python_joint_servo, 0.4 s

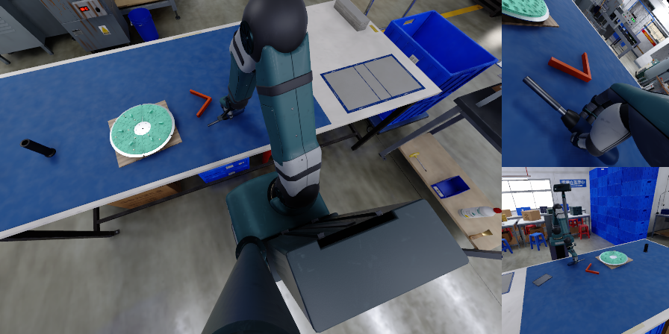R joints -8 29 127 -13 -4, 542 81 41, 1 -5 -100, 98 20 0, 24, tips 16 29 123, 21 68 125, 4 68 125. Torso joints 555. Base. Camera -7 155 721, 34 -12 -93, -33 -95 0
arm.servo_j([-0.142, 0.500, 2.222, -0.229, -0.077])
arm.gripper.move(0.024)
arm.move_thumb(0.016, 0.029, 0.123)
arm.move_index(0.021, 0.068, 0.125)
arm.move_middle(0.004, 0.068, 0.125)
torso.move(0.555)
base.move(0.000, 0.000, 0.000)

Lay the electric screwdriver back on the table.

arm.servo_j([-0.142, 0.548, 2.218, -0.274, -0.078])
arm.gripper.move(0.009)
arm.move_thumb(0.017, 0.054, 0.114)
arm.move_index(0.021, 0.051, 0.119)
arm.move_middle(0.004, 0.060, 0.123)
